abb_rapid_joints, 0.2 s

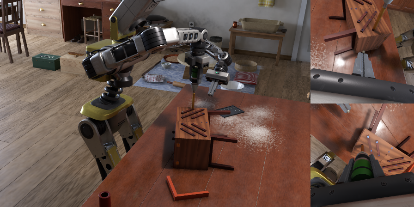R joints 120 -3 -101 83 -58 83 12, 370 95 301, 0 -1 -100, 94 -35 0, 37. L joints 83 76 -94 104 -46 62 -78, 401 233 191, 0 -75 -66, -100 0 1, 2. Torso joints 399. Base. Camera 987 -1352 885, -45 79 -41, 86 50 2
T_ROB_R: MoveAbsJ [119.8,-3.4,-100.9,82.5,-58.3,83.1,11.5], vmax, fine, tool0;
T_ROB_R: g_MoveTo 36.6;
T_ROB_L: MoveAbsJ [83.3,75.7,-94.1,103.5,-45.7,62.4,-78.4], vmax, fine, tool0;
T_ROB_L: g_MoveTo 1.6;
Set_torso [398.9];
Set_base [0.0,0.0,0.0];

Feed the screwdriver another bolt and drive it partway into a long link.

T_ROB_R: MoveAbsJ [120.3,-3.4,-100.2,81.7,-57.8,84.1,10.9], vmax, fine, tool0;
T_ROB_R: g_MoveTo 0.0;
T_ROB_L: MoveAbsJ [83.3,75.7,-94.1,103.5,-45.7,62.4,-78.5], vmax, fine, tool0;
T_ROB_L: g_MoveTo 0.0;
